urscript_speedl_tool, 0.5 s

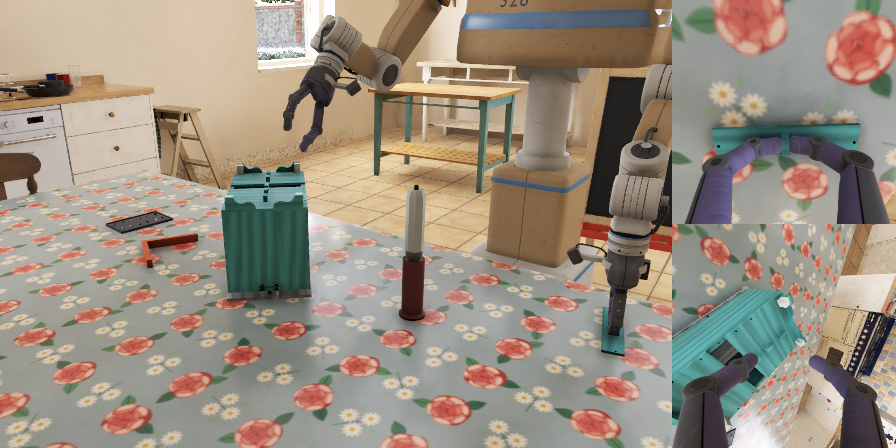R -80 196 1090, -39 75 -54, -33 -66 -68, 58, tips 0 -38 146, 0 37 147. L 464 491 830, 0 100 0, 42 0 91, 3, tips 0 12 130, 0 -8 130. Base. Camera 494, 0 33 94, 100 1 0

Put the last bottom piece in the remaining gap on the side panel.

speedl(in_tool([0.000, 0.000, 0.000, 0.00, 0.00, 0.00]), a=5) # right
rq_move(136) # right
set_thumb([0.000, 0.000, 0.000]) # right
set_index([0.000, 0.000, 0.000]) # right
speedl(in_tool([0.007, -0.027, -0.152, 0.23, 0.05, 0.31]), a=5) # left
rq_move(255) # left
set_thumb([0.000, 0.000, 0.000]) # left
set_index([0.000, 0.002, -0.001]) # left
set_base([0.000, 0.000, 0.000])
